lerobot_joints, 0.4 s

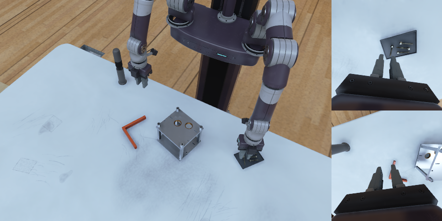R joints 4 10 52 96 0 22 -1, 381 -209 960, -1 0 -100, 7 100 0, 26. L joints 22 43 46 78 -1 8 5, 417 335 829, 8 4 -100, -44 90 0, 20. Torso joints 797. Base. Camera 1017 290 1863, -50 -29 -81, -50 87 0
{"right_j1.pos": 4.0, "right_j2.pos": 10.1, "right_j3.pos": 51.8, "right_j4.pos": 95.5, "right_j5.pos": 0.3, "right_j6.pos": 22.4, "right_j7.pos": -0.9, "right_grip.pos": 27, "left_j1.pos": 22.3, "left_j2.pos": 42.5, "left_j3.pos": 45.8, "left_j4.pos": 78.0, "left_j5.pos": -1.3, "left_j6.pos": 8.5, "left_j7.pos": 5.0, "left_grip.pos": 22, "t1.pos": 797.1, "forward.pos": 0.0, "left.pos": 0.0, "turn_left.pos": 0.0}

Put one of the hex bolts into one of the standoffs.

{"right_j1.pos": 4.0, "right_j2.pos": 10.1, "right_j3.pos": 51.8, "right_j4.pos": 95.5, "right_j5.pos": 0.2, "right_j6.pos": 22.4, "right_j7.pos": -0.7, "right_grip.pos": 27, "left_j1.pos": 24.7, "left_j2.pos": 46.7, "left_j3.pos": 46.4, "left_j4.pos": 75.3, "left_j5.pos": -1.9, "left_j6.pos": 5.6, "left_j7.pos": 6.1, "left_grip.pos": 22, "t1.pos": 797.1, "forward.pos": 0.0, "left.pos": 0.0, "turn_left.pos": 0.0}
